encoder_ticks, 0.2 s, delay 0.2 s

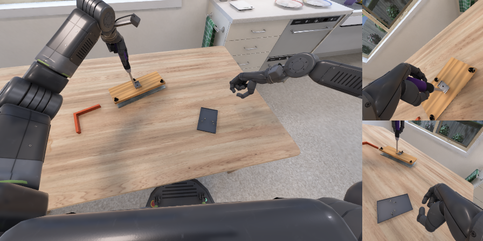R joints 112 71 -116 104 112 -41 -2, 482 -270 154, -13 28 -95, 87 49 2, 2, tips 17 35 106, 18 59 107, 6 43 74, -10 40 66, -22 39 60. L joints 85 28 -59 70 45 -89 42, 665 224 221, -7 4 -100, -98 -21 6, 22, tips 14 -27 124, 24 -64 125, 6 -64 125, -10 -43 56, -22 -42 51. Torso joints 241. Base. Head -3 53. Camera 110 -5 555, 53 -3 -85, -6 -100 0
3327,2853,730,3232,3327,1580,2030,2,17,35,106,18,59,107,6,43,74,-10,40,66,-22,39,60,3019,2365,1382,2842,2565,1034,2525,22,14,-27,124,24,-64,125,6,-64,125,-10,-43,56,-22,-42,51,241,0,0,2048,2010,2649

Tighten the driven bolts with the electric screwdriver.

3327,2853,730,3232,3326,1581,2031,1,18,35,106,18,59,107,6,43,74,-10,40,66,-21,39,60,3018,2362,1381,2838,2563,1036,2524,8,16,-52,115,22,-53,121,6,-55,122,-10,-43,56,-21,-41,52,242,0,0,2048,2009,2649
